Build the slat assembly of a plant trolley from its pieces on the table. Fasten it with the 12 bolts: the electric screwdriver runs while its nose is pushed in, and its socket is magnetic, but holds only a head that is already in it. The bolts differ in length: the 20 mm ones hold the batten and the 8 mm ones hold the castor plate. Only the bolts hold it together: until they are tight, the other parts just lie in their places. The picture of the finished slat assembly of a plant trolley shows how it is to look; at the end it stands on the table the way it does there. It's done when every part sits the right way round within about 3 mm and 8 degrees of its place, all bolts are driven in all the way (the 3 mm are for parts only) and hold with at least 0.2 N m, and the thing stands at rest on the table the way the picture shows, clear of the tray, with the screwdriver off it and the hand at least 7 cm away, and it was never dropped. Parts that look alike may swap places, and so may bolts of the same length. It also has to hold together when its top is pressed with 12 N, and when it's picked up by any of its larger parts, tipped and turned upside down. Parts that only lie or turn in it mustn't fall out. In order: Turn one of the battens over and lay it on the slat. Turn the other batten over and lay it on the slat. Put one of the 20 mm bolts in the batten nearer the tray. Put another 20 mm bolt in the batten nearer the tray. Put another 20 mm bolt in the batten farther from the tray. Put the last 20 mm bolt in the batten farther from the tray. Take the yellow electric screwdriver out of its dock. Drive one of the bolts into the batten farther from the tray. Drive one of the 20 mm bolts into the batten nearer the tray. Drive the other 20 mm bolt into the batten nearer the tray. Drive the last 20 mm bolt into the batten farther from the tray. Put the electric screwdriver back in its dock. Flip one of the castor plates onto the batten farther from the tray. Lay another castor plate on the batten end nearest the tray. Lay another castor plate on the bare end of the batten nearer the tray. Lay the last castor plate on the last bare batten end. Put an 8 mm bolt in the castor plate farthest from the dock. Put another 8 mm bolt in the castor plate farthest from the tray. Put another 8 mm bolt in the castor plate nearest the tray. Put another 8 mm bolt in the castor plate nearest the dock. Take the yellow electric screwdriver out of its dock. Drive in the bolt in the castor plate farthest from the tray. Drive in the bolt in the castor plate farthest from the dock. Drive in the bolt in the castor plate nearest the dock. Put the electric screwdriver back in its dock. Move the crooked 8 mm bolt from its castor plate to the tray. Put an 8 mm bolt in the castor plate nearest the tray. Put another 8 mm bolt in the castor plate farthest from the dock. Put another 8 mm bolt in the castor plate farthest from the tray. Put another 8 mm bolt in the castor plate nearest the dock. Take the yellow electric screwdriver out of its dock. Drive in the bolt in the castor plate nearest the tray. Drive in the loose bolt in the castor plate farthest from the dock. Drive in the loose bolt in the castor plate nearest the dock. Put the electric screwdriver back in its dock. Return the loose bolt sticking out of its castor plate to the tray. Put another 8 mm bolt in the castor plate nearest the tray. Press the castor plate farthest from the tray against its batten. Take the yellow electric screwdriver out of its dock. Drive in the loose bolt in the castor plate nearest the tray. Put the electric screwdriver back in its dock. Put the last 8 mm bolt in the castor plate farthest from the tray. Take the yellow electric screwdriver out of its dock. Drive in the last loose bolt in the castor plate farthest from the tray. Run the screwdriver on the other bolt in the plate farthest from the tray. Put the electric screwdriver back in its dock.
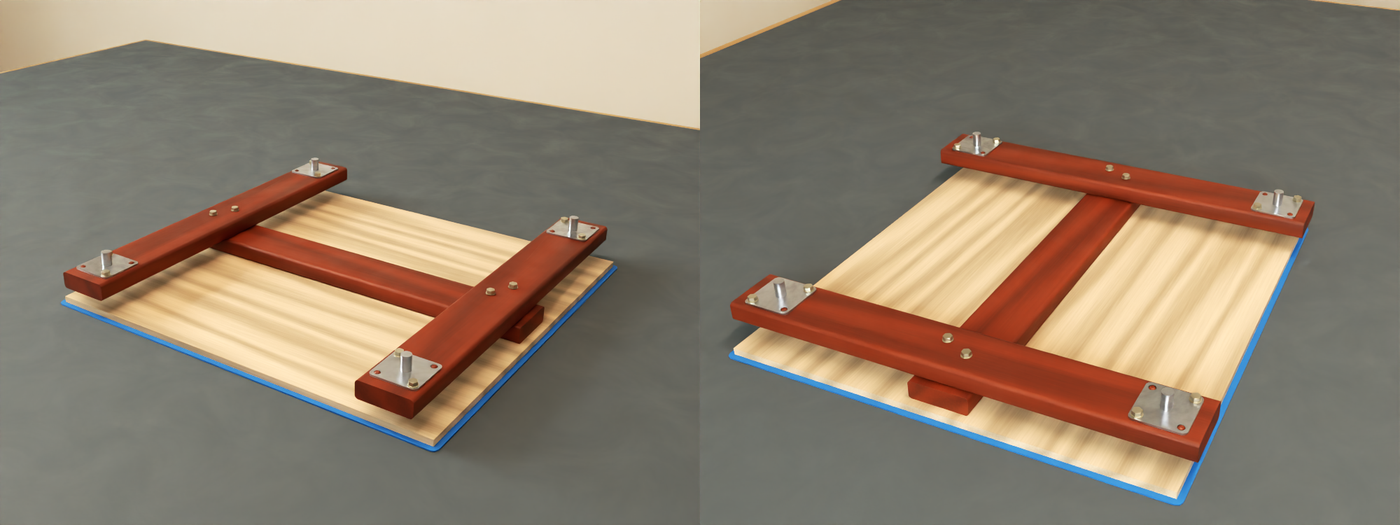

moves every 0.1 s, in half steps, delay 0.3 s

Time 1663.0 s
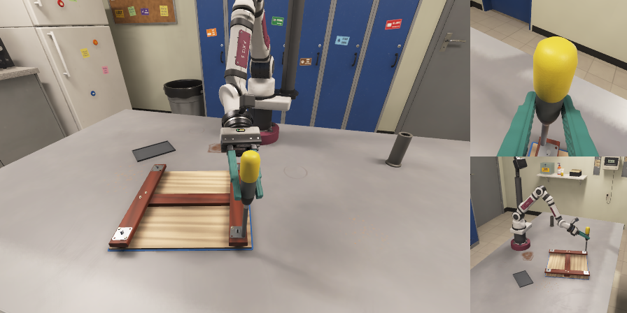C531 R505569326511550414401494484029

hold
hold
hold
hold
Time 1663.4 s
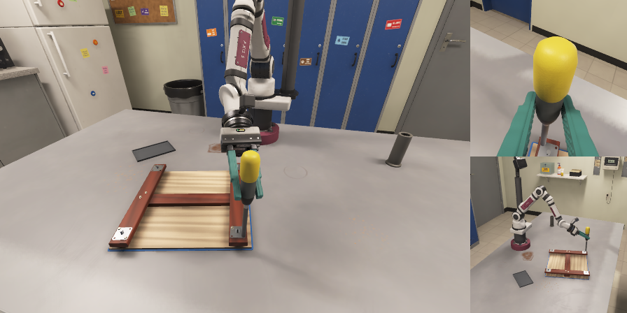C531 R505569326511550414401494484029

hold
hold
hold
hold
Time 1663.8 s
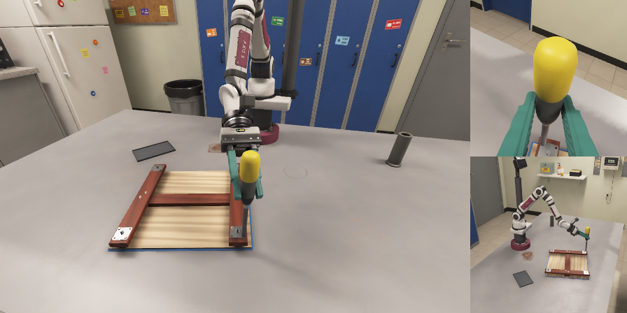C531 R505569326511550414401494484029

hold
hold
hold
hold
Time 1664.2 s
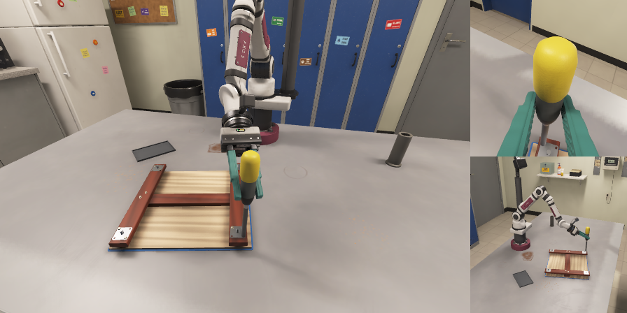C531 R505569326511550414401494484029

hold
hold
hold
R502502500500500500500
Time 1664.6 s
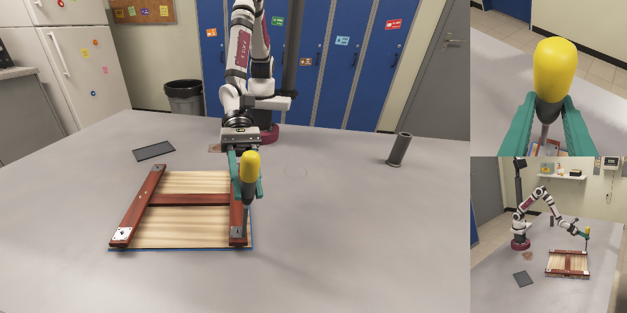C531 R505569326511550414401494484029

R504502500
hold
R504504500
hold
